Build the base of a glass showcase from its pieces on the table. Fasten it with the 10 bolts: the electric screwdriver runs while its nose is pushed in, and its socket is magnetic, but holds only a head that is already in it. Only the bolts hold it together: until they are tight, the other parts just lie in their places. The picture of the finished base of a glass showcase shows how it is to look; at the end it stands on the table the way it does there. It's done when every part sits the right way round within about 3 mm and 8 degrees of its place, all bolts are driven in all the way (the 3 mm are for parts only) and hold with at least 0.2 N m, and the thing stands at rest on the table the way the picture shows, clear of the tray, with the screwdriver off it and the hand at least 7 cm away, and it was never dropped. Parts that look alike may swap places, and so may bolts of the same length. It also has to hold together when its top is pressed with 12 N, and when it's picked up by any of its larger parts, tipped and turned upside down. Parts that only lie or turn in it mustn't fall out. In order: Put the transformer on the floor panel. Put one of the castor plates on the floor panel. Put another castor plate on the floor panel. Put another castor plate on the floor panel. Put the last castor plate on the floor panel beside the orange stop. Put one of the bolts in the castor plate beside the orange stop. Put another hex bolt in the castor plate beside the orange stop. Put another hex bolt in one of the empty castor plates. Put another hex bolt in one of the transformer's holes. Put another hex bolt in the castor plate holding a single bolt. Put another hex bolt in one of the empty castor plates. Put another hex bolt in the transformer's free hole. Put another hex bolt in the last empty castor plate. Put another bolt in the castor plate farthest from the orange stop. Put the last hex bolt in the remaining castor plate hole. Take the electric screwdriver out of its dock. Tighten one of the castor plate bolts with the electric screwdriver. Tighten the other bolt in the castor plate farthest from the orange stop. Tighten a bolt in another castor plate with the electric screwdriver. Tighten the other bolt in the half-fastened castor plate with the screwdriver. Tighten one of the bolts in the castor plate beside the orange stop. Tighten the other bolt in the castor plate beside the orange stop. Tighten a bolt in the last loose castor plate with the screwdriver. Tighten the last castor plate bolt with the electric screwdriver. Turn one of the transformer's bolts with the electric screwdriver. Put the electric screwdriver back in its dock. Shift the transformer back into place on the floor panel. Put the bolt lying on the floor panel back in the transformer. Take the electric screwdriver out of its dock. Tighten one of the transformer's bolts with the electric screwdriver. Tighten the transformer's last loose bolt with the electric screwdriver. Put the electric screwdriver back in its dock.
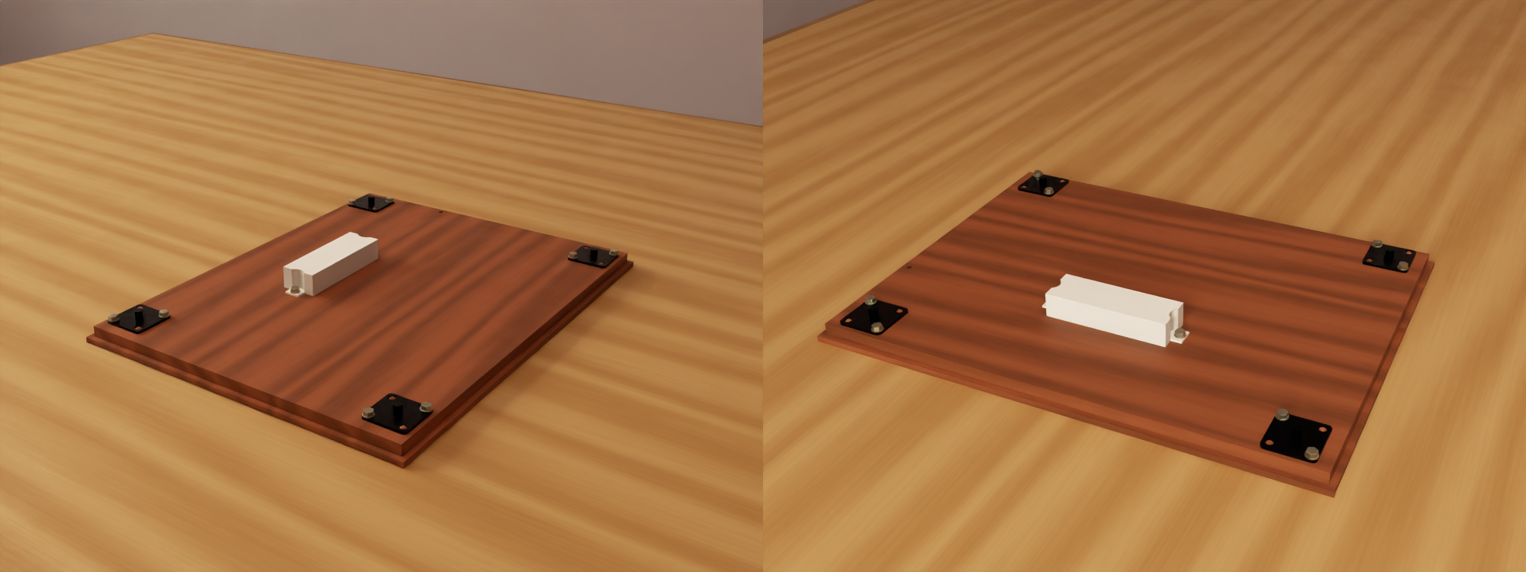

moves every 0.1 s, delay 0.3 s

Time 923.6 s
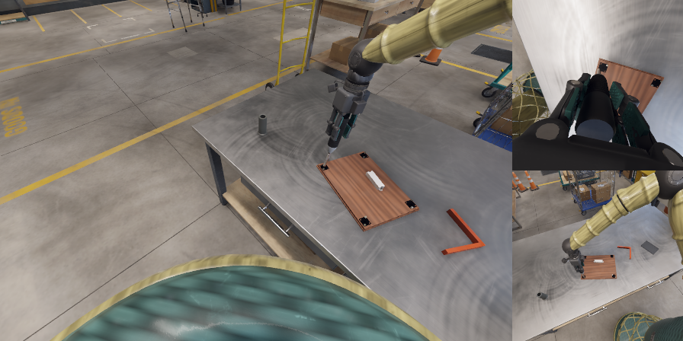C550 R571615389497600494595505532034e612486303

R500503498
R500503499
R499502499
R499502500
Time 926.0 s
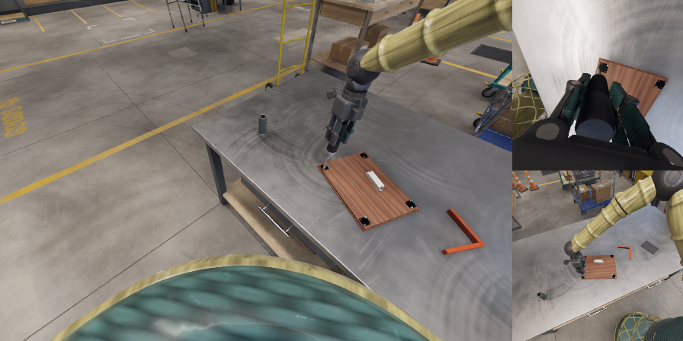C550 R571620388497600494595505532034e612488305

hold
R500504500
hold
hold
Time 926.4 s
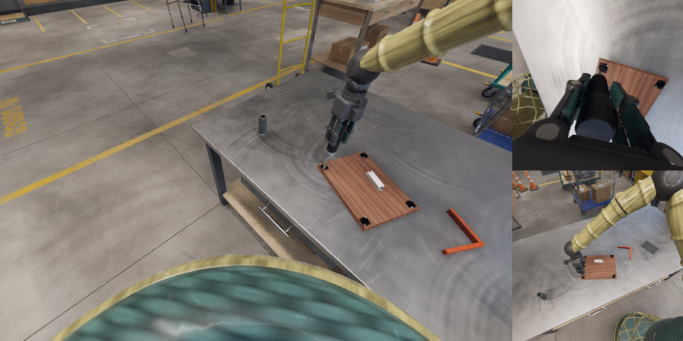C550 R571620388497600494595505532034e612488306

hold
hold
hold
R500504499
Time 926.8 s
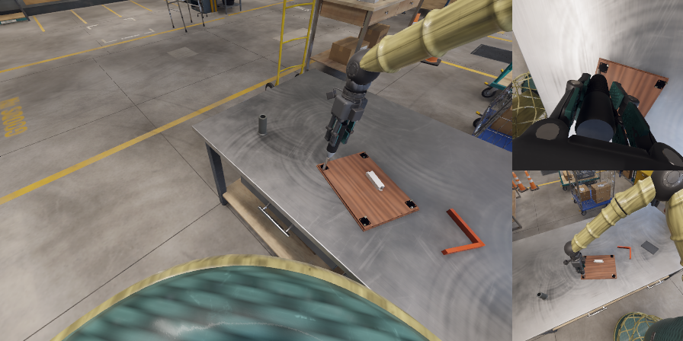C550 R571620388497600494595505532034e612488306

hold
hold
hold
R501504500
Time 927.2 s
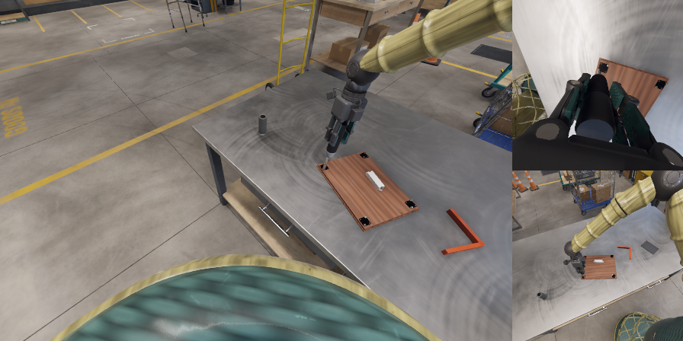C550 R571620388497600494595505532034e612488306

hold
hold
R500504500
hold
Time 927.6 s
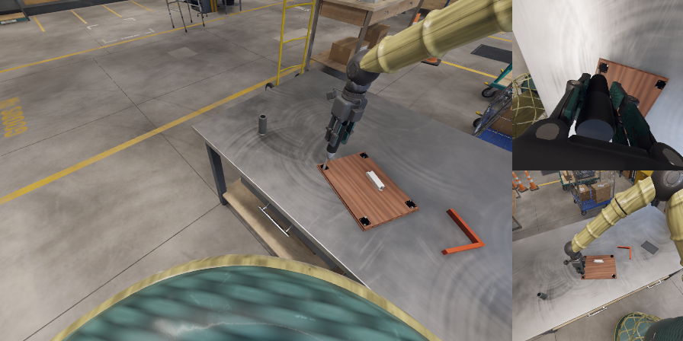C550 R571620388497600494595505532034e612488306

hold
R500504500
hold
R500505499
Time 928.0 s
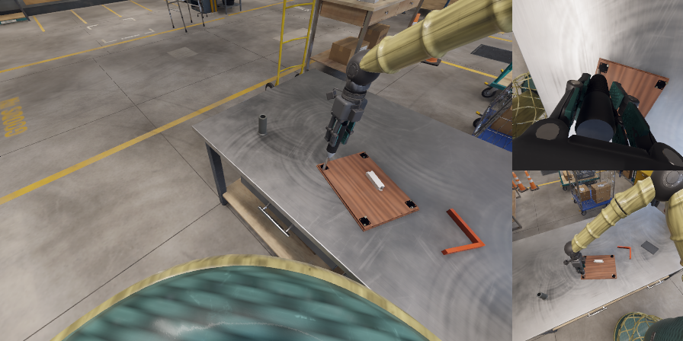C550 R571621388497600494595505532034e612488306

hold
hold
R501504500
hold
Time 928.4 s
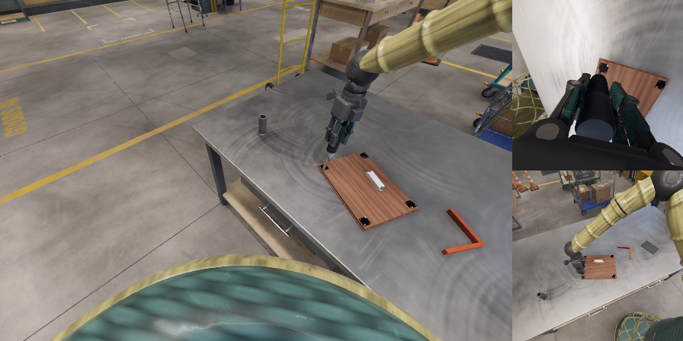C550 R571621388497600494595505532034e612488306

hold
hold
hold
hold
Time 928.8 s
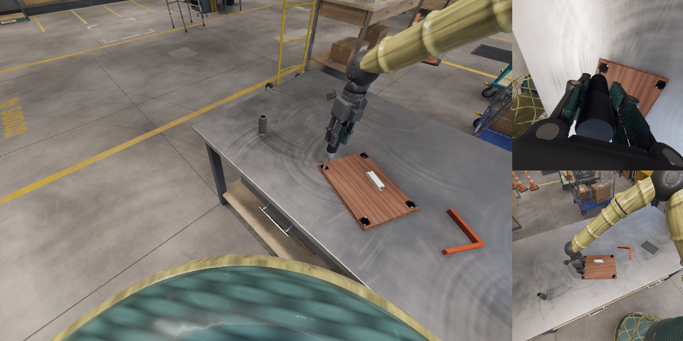C550 R571621388496600494595505532034e612488306

hold
hold
hold
hold
